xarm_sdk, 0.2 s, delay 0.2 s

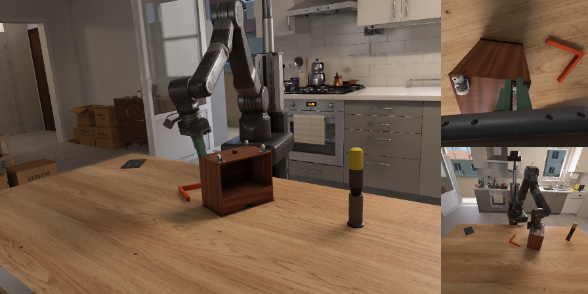R 557 6 199, -22 10 -97, -33 -94 -2, 6. Base. Camera 1608 633 503, -86 -45 -23, -45 89 -7
arm.set_servo_cartesian([557.5, 6.4, 199.0, -178.8, 13.7, -19.2])
arm.set_gripper_position(47)
base.move(0.0, 0.0, 0.0)

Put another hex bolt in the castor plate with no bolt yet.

arm.set_servo_cartesian([557.5, 6.8, 198.3, -178.9, 13.7, -19.2])
arm.set_gripper_position(163)
base.move(0.0, 0.1, 0.0)
